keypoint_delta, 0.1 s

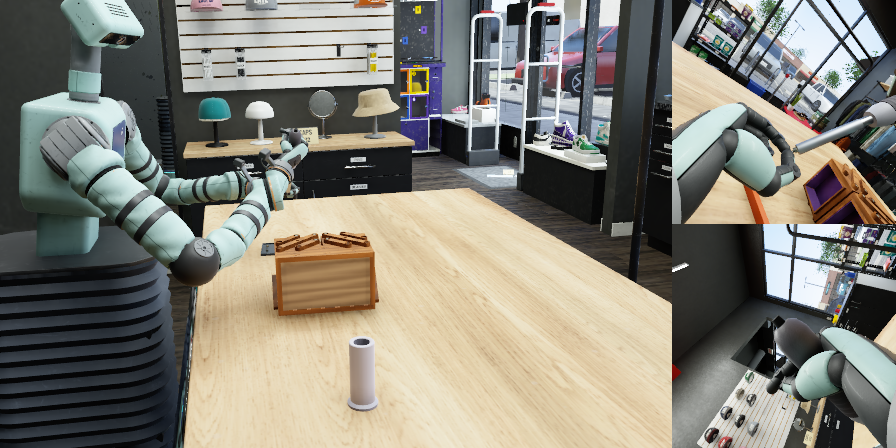R -122 197 1551, -32 -60 73, 93 -6 37, 0, tips 11 47 97, 17 25 96, 5 35 64. L -133 368 1608, 33 7 -94, -94 0 -34, 0, tips 15 -34 90, 16 -44 91, 5 -37 59. Base. Camera 543, -1 27 96, 100 3 0

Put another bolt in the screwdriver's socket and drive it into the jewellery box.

R500500501500501500500501500t509513493i501493495m500500497 L500500500t500499499i500501499m500500500 B500500500
